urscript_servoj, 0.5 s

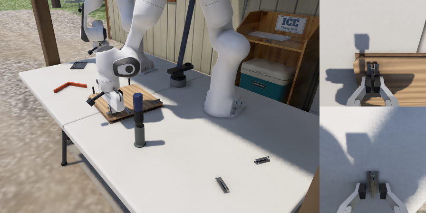R joints -51 22 -17 153 48 8 -119, 135 -730 17, 0 0 -100, 7 -100 0, 23. L joints 30 26 0 132 1 23 24, 508 97 51, -1 0 -100, -10 -100 0, 5. Camera 946 966 587, -56 -67 -48, -77 64 0
servoj([-0.8966, 0.3896, -0.2910, 2.6727, 0.8397, 0.1406, -2.0753]) # right
rq_move(183) # right
servoj([0.5320, 0.4489, -0.0023, 2.3056, 0.0161, 0.3968, 0.4205]) # left
rq_move(241) # left

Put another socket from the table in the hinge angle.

servoj([-0.9111, 0.3980, -0.2741, 2.6693, 0.8540, 0.1333, -2.0879]) # right
rq_move(255) # right
servoj([0.5304, 0.4838, -0.0009, 2.2984, 0.0154, 0.3678, 0.4170]) # left
rq_move(255) # left
